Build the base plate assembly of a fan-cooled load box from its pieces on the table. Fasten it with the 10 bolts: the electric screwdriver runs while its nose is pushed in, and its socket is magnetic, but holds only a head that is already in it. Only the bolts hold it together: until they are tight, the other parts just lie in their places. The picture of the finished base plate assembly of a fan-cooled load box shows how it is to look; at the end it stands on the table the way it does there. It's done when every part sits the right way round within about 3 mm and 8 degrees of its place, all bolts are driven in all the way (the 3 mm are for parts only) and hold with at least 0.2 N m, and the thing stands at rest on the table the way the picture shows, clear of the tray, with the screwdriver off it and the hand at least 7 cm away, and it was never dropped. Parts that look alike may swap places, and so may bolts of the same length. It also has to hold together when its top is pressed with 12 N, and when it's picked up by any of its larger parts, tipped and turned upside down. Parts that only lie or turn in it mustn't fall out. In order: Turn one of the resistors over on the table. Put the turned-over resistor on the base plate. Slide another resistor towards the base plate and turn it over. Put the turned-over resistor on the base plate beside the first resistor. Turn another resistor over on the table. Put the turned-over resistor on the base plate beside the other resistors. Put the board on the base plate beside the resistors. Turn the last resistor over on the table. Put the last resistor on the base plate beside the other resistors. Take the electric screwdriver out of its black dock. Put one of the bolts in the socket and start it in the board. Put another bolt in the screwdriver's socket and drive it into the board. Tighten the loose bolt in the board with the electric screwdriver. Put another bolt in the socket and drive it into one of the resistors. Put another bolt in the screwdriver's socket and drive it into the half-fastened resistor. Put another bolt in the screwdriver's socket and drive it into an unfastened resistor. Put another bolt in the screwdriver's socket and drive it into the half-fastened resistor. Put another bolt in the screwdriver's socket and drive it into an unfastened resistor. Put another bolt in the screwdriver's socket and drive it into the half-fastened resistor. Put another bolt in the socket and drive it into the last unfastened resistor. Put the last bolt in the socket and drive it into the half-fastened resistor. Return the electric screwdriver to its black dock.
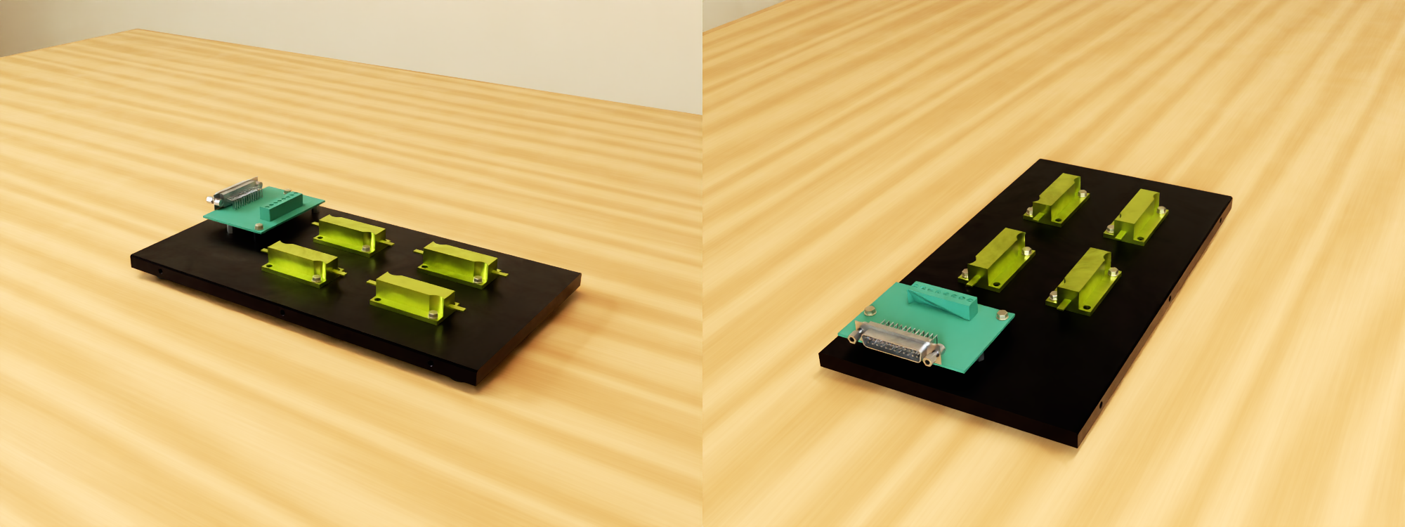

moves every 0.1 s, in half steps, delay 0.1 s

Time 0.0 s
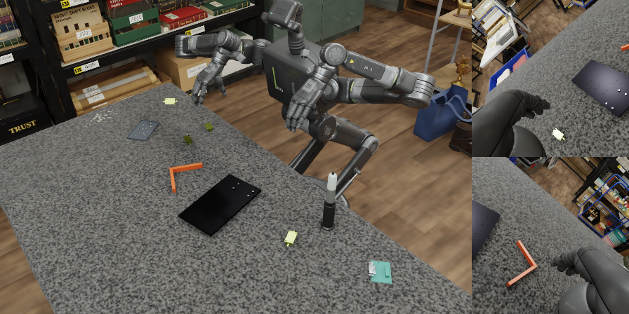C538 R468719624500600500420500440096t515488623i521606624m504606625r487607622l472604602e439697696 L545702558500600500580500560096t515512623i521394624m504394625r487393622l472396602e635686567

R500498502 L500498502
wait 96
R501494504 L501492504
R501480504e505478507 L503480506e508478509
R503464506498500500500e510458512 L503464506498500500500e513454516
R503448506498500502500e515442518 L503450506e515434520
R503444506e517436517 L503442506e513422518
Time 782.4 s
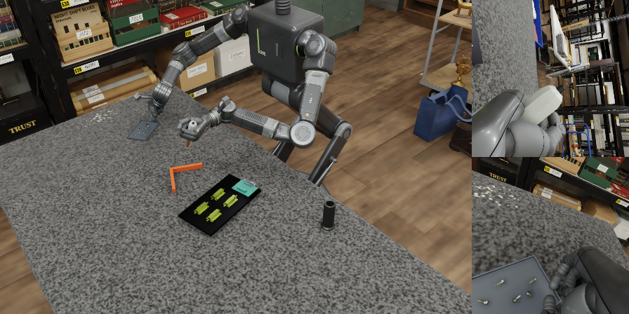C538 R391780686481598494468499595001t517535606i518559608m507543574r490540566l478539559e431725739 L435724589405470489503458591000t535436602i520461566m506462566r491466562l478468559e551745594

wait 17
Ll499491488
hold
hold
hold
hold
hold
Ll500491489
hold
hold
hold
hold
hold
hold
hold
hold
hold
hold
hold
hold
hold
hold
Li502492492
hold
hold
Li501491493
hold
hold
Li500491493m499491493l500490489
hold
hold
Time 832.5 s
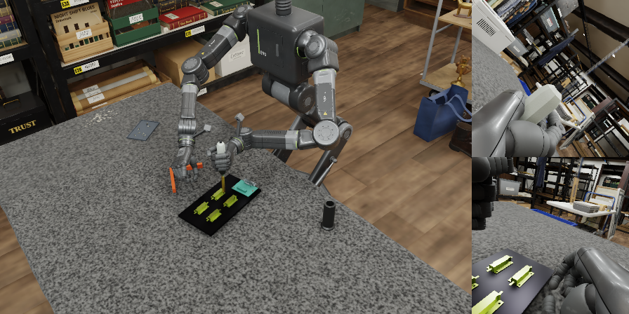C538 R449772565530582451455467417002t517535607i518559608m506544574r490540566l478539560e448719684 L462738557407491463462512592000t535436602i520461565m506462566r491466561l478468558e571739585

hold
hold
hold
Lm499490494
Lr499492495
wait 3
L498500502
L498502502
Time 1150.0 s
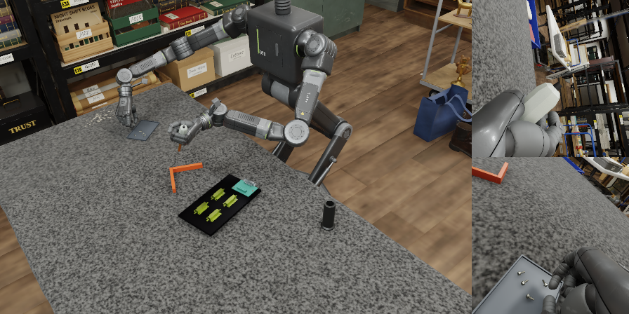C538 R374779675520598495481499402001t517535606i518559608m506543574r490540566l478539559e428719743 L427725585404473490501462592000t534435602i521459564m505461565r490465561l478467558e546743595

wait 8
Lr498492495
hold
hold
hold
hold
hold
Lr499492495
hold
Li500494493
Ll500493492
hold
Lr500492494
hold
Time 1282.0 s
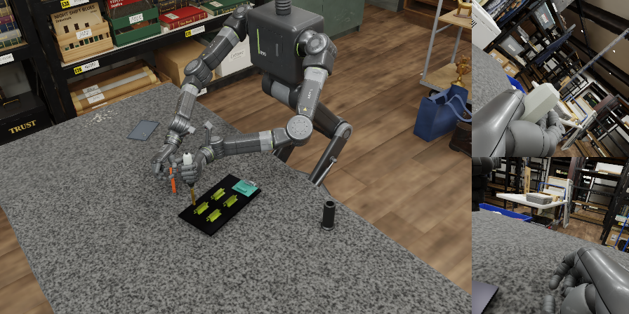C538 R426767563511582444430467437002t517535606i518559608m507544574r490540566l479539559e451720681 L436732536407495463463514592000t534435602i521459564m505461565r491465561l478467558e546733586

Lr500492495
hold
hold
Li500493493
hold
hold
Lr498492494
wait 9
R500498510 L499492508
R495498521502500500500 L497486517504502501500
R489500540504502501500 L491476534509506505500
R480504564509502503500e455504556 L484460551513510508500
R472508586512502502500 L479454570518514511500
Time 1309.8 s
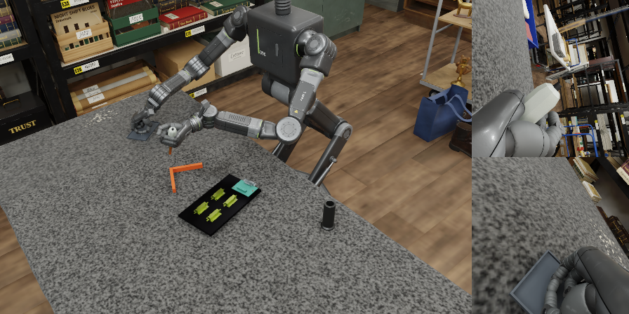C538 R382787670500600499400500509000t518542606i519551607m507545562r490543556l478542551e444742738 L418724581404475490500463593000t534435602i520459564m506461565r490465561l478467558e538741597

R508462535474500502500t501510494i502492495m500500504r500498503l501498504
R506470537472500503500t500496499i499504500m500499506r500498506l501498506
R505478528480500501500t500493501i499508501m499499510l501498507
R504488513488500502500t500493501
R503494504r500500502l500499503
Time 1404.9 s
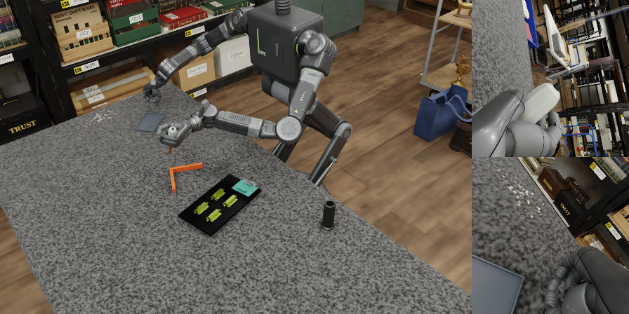C538 R388778720500600500410500543000t518542606i519552607m507545563r490543556l478542551e451731779 L418724581404475490500463593000t534435602i521459564m506461565r491465561l478467558e538741597

Lr498492495
hold
hold
hold
Lr499492494
hold
hold
hold
hold
Li500493493
Ll501493492
hold
hold
Ll500494492
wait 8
Ll500494492
hold
Lm499492495
Li500493494
hold
hold
hold
hold
hold
Lm500492495
R499496496500496500500 Li501494493
R499496492500490500500
R497494484498480500500
R499494480496472501500
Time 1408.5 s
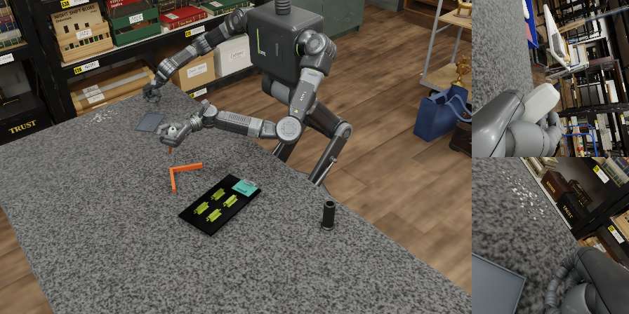C538 R388778719500600500408500539000t518542606i519552607m507545563r490543556l478542551e451731779 L418724581404475490500463593000t534435602i521459564m505461565r490465561l478467558e538741597

R500494476494466501500e497478519
R498494474494462503500
R498492474494460501500
R498492474494460501500 Ll500494491
R498492474494460501500
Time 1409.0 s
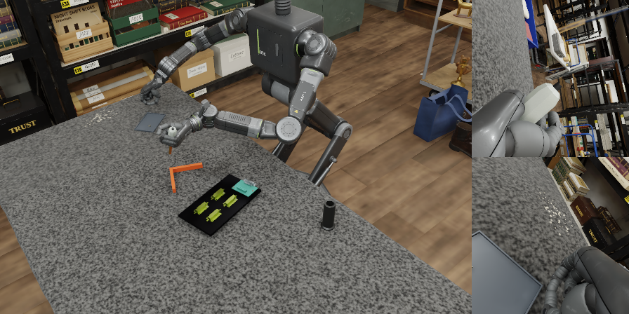C538 R387777713500600496400500508000t518542606i519552607m507545563r490543556l478542551e450727782 L418724581404475490500463593000t534435602i521459564m505461565r490465561l478467558e538741597

R498496474494460501500
R496496474494460499500
R494496475496460499500
R493494473494460499500
R493494473494462499500t503518488i504484489m500501499r499501499l500500499 Lm500492495
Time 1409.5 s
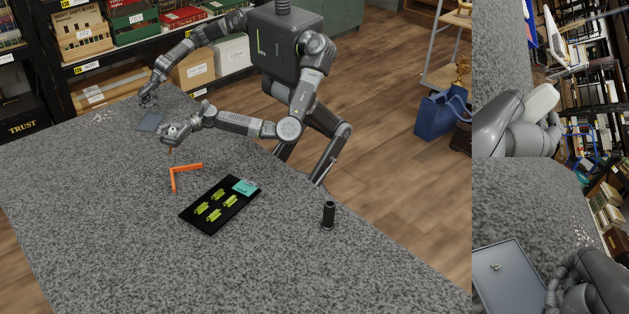C538 R385777706503600492404501473000t518542606i519552607m507545563r490543556l478542551e449722784 L418724581404475490500463593000t534435602i521459564m505461565r490465560l478467558e538741597

R495496472494462499500
R497496470496460499500t503518487l501500500
R497498470496460499500t502513491i503488492m500499503r500499502l500499501 Li500493493
R497496470496460499500t501504496i501496497m500499506r500497506l501497504
R497498472495460497500t500496500i499504500m499498510r501497509l501497508
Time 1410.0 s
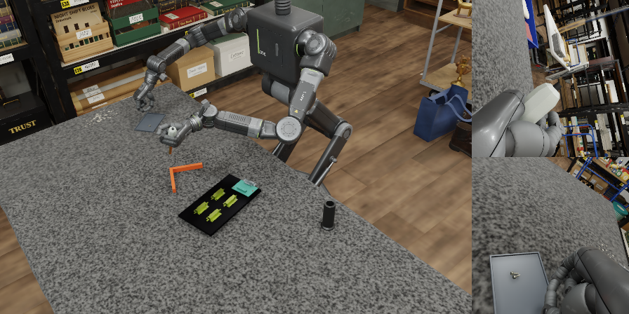C538 R384776699508599490419501442000t518542606i519552607m507545563r490543556l478541551e446721782 L418724581404475490500463593000t534435602i520459564m506461565r490465560l478467558e538741597

R495496472495460497500t500497500m499499506r500499505l501499505 Ll501493492
R495498472495460497500t500496501i499505501r500500502l500500503
R496496474495460497500t500497501m500500502r500500502l500500502
R498498474497460496500t500497500i500503500m500500502r500499503
R497498472497460496500t500497500m500500502
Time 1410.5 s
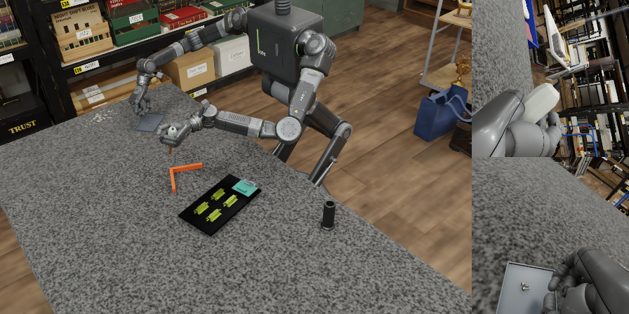C538 R382776692515598490444500417000t517537607i518557608m506543571r490541564l478539558e441723774 L418724581404475490500463593000t534435602i520459564m506461565r490465560l478467558e538741597

R496498474498462498500i500502500m500500502r500500502l500500502
R496500476498466498500m500500502 Ll500494492
R500508486498478498500
R501516492500488498500
R502512500
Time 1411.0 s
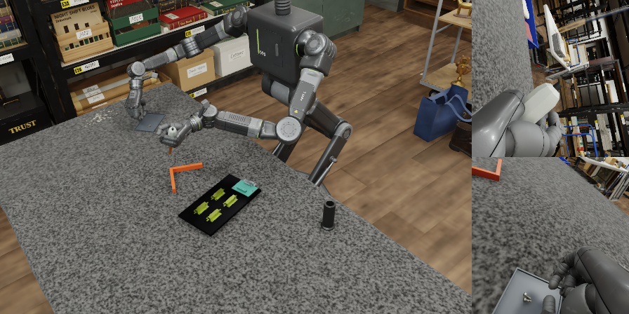C538 R382778687520598493468500405001t517535606i519559608m506543574r490540566l478539560e437727762 L418724581404475490500463593000t534435602i520459564m506461565r490465560l478467558e538741597

hold
hold
hold
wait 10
Ll500493493
hold
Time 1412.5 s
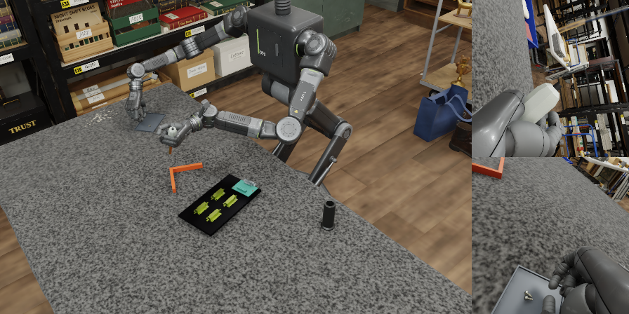C538 R381779687520598494469500405001t517535606i519559608m506543574r490540566l478539560e437727761 L418724581404475490500463593000t534435602i520459564m506461565r490465560l478467558e538741597

hold
hold
hold
hold
Ll500494492
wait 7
Ll500494491
hold
Li501494493
hold
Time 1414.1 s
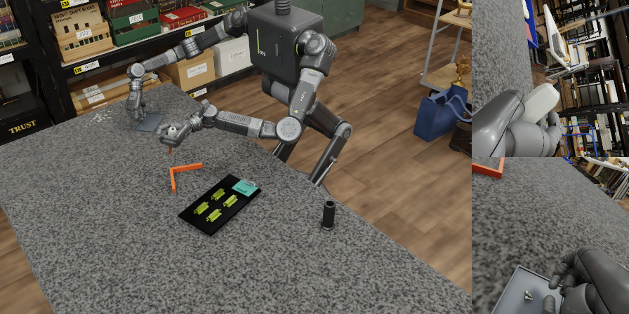C538 R381779687520598494469500405001t517535606i519559608m506543574r490540566l478539560e437727761 L418724581404475490500463593000t534435602i520459564m506461565r490465561l478467558e538741597

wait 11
Li500493494
hold
hold
hold
hold
hold
Lm499492495
Ll501493492
hold
hold
hold
hold
Li500494493l500494492
hold
hold
hold
hold
hold
Lm500492495
hold
hold
hold
hold
Li501494493
hold
hold
Lm500491495
hold
hold
hold
hold
hold
hold
Ll500494492
hold
hold
hold
hold
hold
Li500493494
hold
hold
Lm500492495
hold
R504498499498498502500
R506502497496496503500
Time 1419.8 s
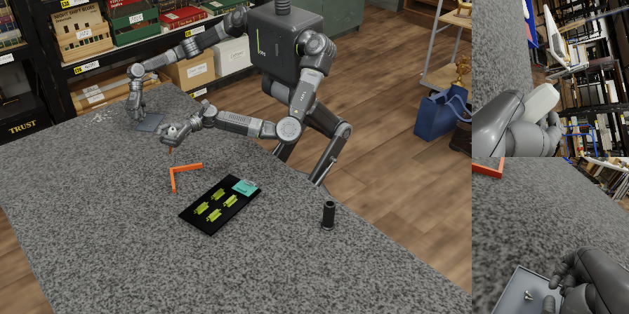C538 R381779687520598494469500405001t517535606i519559608m506543574r490540566l478539560e437727761 L418724581404475490500463593000t534435602i520459564m506461565r490465561l478467558e538741597

R509508494494490501500
R514516489490484502500 Li500494493
R516522487488480504500
R518528487488480504500
R516526489490484504500
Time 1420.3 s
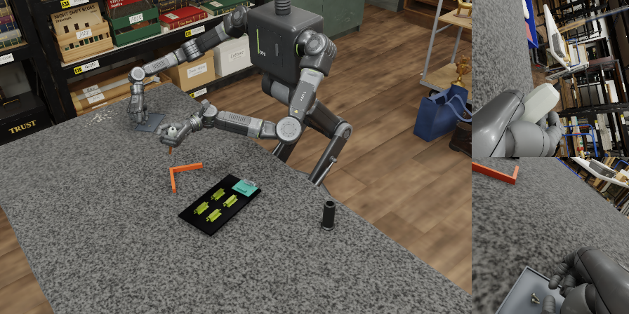C538 R384784684519598489481492402001t517535606i519559608m506543574r490540566l478539560e438730759 L418724581404475490500463593000t534435602i520459564m506461565r490465561l478467558e538741597

R509520494
R504510497
R502504502500500500500
hold
hold
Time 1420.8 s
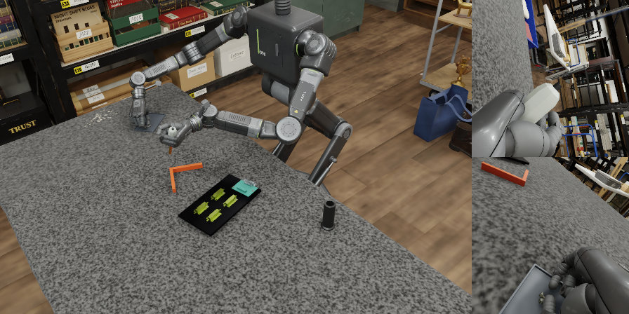C538 R385788683519597487486489402001t517535606i519559608m506543574r490540566l478539560e439732756 L418724581404475490500463593000t534435602i520459564m506461565r490465561l478467558e538741597

hold
Ll500493492
hold
Rt500499501
hold
Li501494493
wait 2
Lm499492495
Rt500498501
hold
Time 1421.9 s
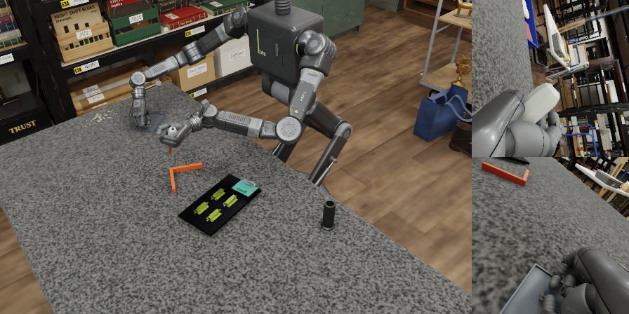C538 R385788683519597487486489402001t518536606i519559608m506543574r490540566l478539560e439732756 L418724581404475490500463593000t534435602i521459564m505461565r490465561l478467558e538741597

Rt500498502
hold
hold
hold
hold
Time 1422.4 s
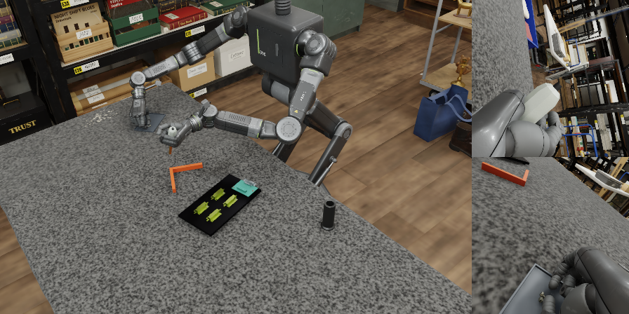C538 R385788683519597487486489402001t518535607i519559608m506543574r490540566l478539560e439732756 L418724581404475490500463593000t534435602i521459564m505461565r490465561l478467558e538741597

Rt500499501
Li500493493
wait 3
Lm500492494
hold
hold
Lm500492495
Rt500499500
hold
hold
Rt500500501
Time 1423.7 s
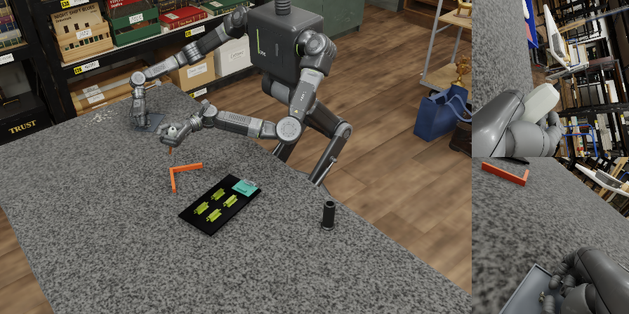C538 R385788683519597487486489402002t518534606i519559608m506543574r490540566l478539560e439732756 L418724581404475490500463593000t534435602i520459564m505461565r490465561l478467558e538741597

hold
Rt500500501
hold
hold
hold
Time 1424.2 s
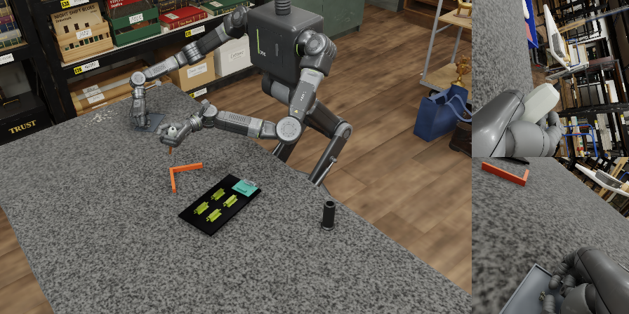C538 R385788683519597487486489402001t518535606i519559608m506543574r490540566l478539560e439732756 L418724581404475490500463593000t534435602i520459564m505461565r490465561l478467558e538741597

hold
hold
Rt500499500
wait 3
R502498500
hold
hold
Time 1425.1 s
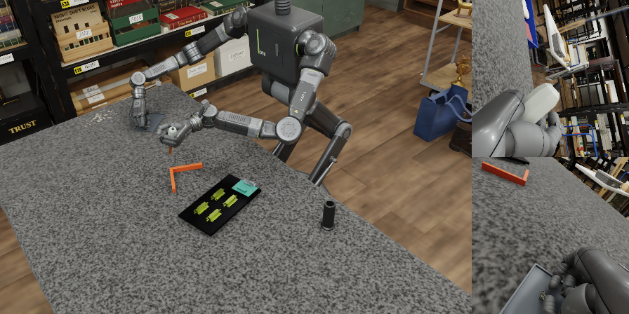C538 R385788683519597487486489402001t518535606i519559608m506543574r490540566l478539560e439732756 L418724581404475490500463593000t534435602i520459564m505461565r490465561l478467558e538741597

Li501493494
Rt499500500
hold
hold
Ll501494491
Rt501500500
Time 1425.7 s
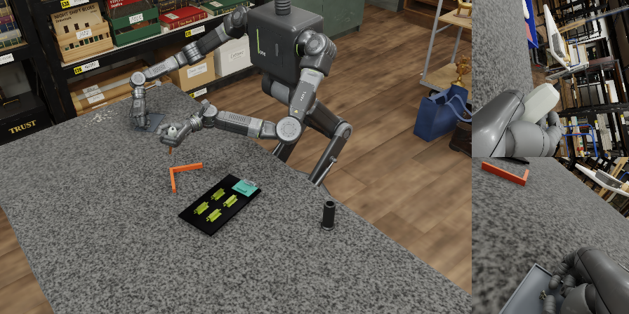C538 R385788683519597487486489402001t517535606i519559608m506543574r490540566l478539560e439732756 L418724581404475490500463593000t534435602i521459564m506461565r490465561l478467558e538741597

hold
Lm500491495
hold
Li500494493
hold
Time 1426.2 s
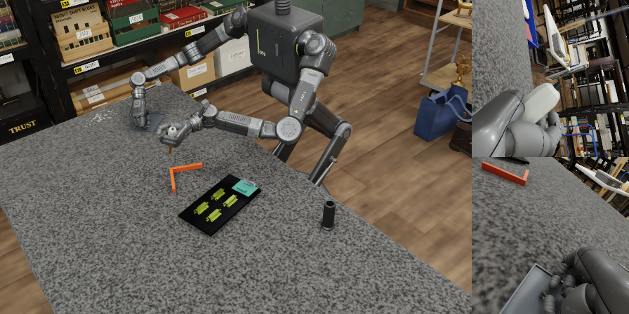C538 R385788683519597487486489402001t518535606i519559608m506543574r490540566l478539560e439733756 L418724581404475490500463593000t534435602i521459564m506461565r490465560l478467558e538741597

Ll500493492
Rt500500501
hold
hold
hold
Lr499492495
hold
hold
Lm499492495
hold
hold
Ll499494492
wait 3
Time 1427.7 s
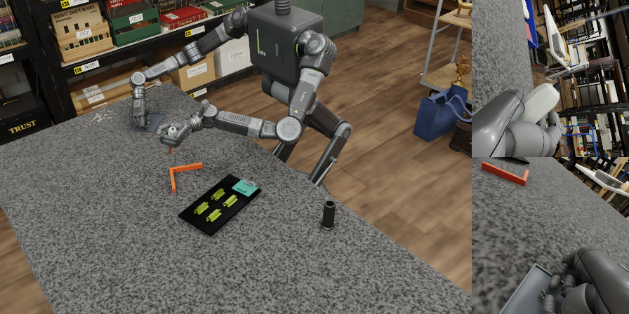C538 R385788683519597487486489402001t518535606i519559608m506543574r490540566l478539560e439732756 L418724581404475490500463593000t534435602i520459564m505461565r490465561l478467558e538741597

Rt499499500
Rt499499501 Ll500493492
hold
Lr499492494l501493492
hold
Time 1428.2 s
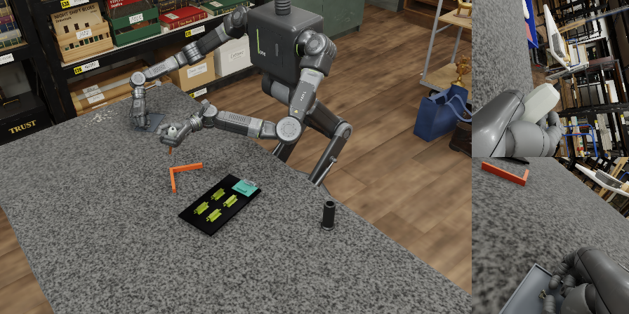C538 R385788683519597487486489402001t517535606i519559608m506543574r490540566l478539560e439732756 L418724581404475490500463593000t534435602i520459564m505461565r490465561l478467558e538741597

hold
hold
hold
Lm500492495
Rt501499500
Ll500494492
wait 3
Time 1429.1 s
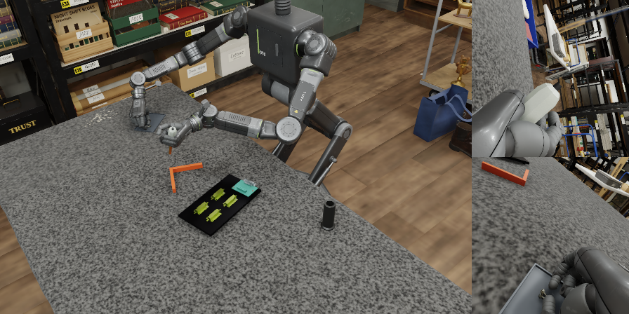C538 R385788683519597487486489402001t518535606i519559608m506543574r490540566l478539560e439732756 L418724581404475490500463593000t534435602i520459564m505461565r490465561l478467558e538741597

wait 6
Ll500494491
hold
hold
Rt499500500
hold
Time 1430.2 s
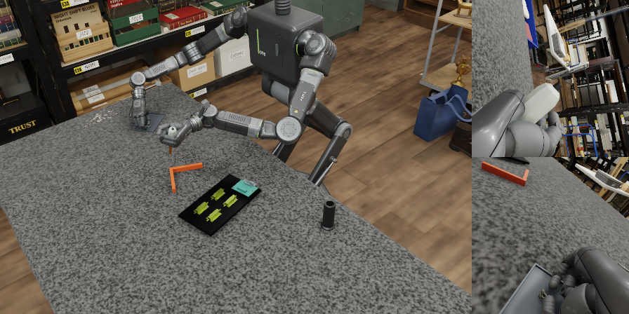C538 R385788683519597487486489402001t518535606i519559608m506543574r490540566l478539560e439732756 L418724581404475490500463593000t534435602i520459564m505461565r490465561l478467558e538741597

hold
R504498499t500501500
R506500501
R509500503 Lm500492495
R511500502
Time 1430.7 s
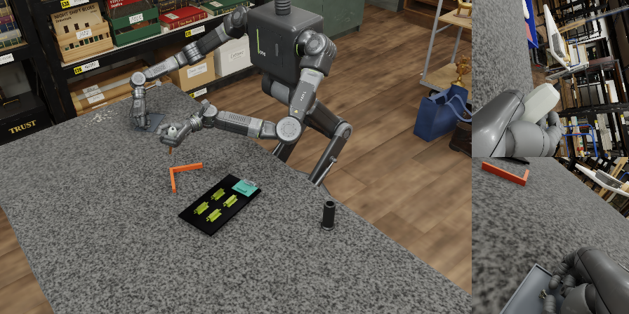C538 R385788683519597487486489402001t517536606i519559608m506543574r490540566l478539560e439733757 L418724581404475490500463593000t534435602i520459564m505461565r490465561l478467558e538741597

R512498500
R514500498
R514500498t501498501
R514498500
R514498500
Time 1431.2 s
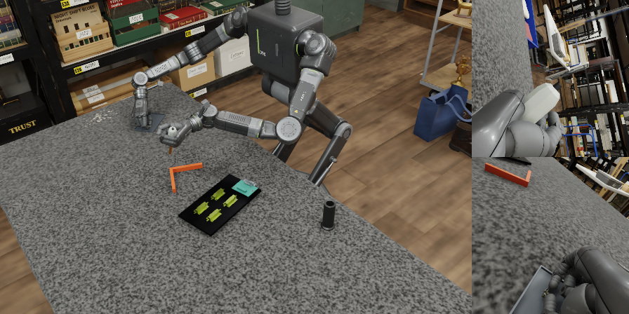C538 R388788683519597487486489402000t517537605i519559608m506543574r490540566l478539560e440733759 L418724581404475490500463593000t534435602i520459564m506461565r490465560l478467558e538741597

R514498500t500498501
R514498500t500498501 Ll500493492
R512496498
R510494498t500498501
R506482499t500500501
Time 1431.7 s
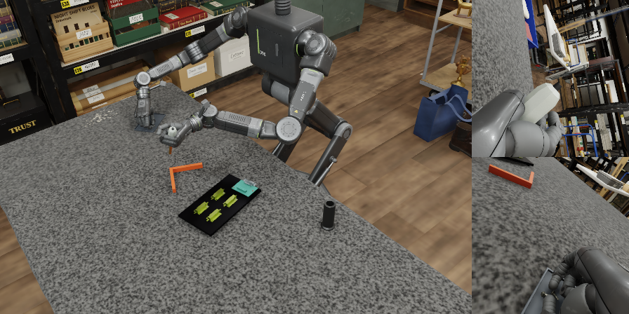C538 R391788683519597487486489402001t518535606i519559608m506543574r490540566l478539560e441733761 L418724581404475490500463593000t534435602i520459564m506461565r490465561l478467558e538741597

R502472502t500501500
R491464508506504499500
R478462514514508498500 Li500493494
R470468517516508497500
R476478514512506498500
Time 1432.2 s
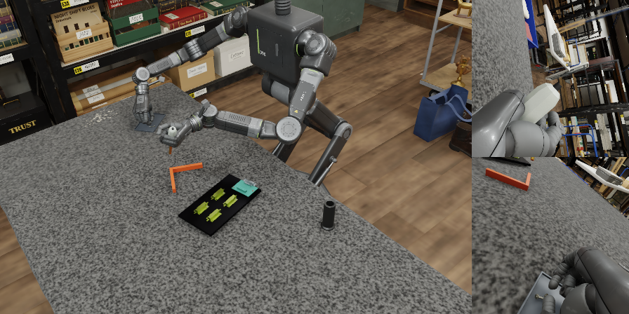C538 R389782685519598490484493402001t518535606i519559608m506543574r490540566l478539560e440730762 L418724581404475490500463593000t534435602i520459564m506461565r490465561l478467558e538741597

R489488508508504499500
hold
hold
R502496500
hold
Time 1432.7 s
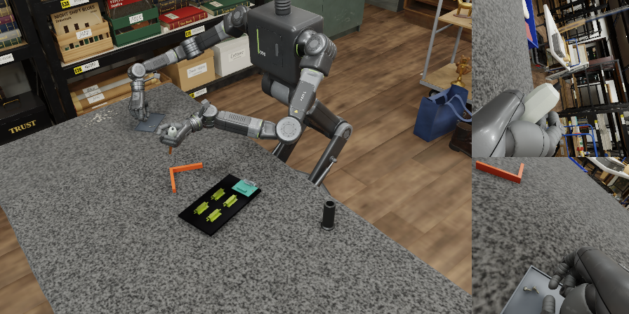C538 R385779687520598496480500402001t518535606i519559608m506543574r490540566l478539560e437728761 L418724581404475490500463593000t534435602i520459564m506461565r490465561l478467558e538741597

hold
Li500494493
hold
hold
hold
Li501494493
hold
hold
hold
hold
hold
hold
hold
hold
Lm499492495
hold
hold
hold
hold
Lr498492494
hold
hold
Lm500492495
Li500493494l501493492
hold
hold
Lr499492494
hold
Ll500494492
Lr500492495
hold
hold
Li500494493m500492495
hold
hold
hold
hold
Lr498492494
hold
hold
Li501494493
hold
hold
Lr499492494
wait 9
Ll500494492
Lr500492494
Li500493493
hold
hold
hold
hold
Lr499492495
hold
Lr498492495
hold
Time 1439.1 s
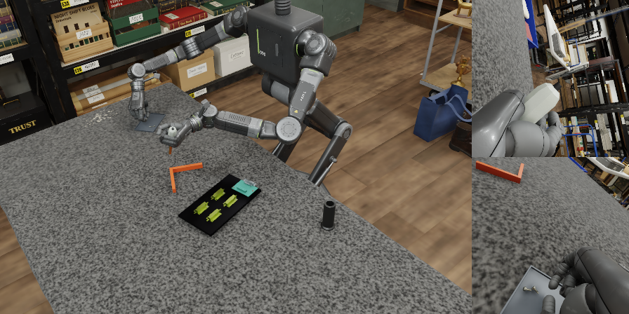C538 R385779687520598496481500402001t518535606i519559608m506543574r490540566l478539560e437728761 L418724581404475490500463593000t534435602i520459564m506461565r490465561l478467558e538741597

hold
hold
hold
Lr499492494
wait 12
Li501493494
hold
R504498499500498500500 Ll501493492
R508502497500492500500
R511506492500486500500
R516510489500476500500
R522516488500470500500 Ll500494492
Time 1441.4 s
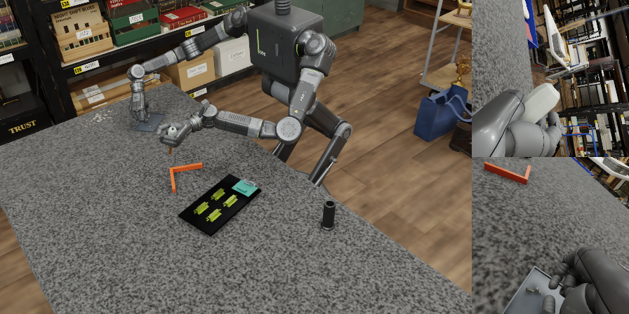C538 R386781686520598497487500401001t518535606i519559608m506543574r490540566l478539560e437728759 L418724581404475490500463593000t534435602i521459564m506461565r490465561l478467558e538741597

R526520485500464500500
R522522486500468500500 Li500494493
R516522489500480500500
R509518494500490500500
R504512499
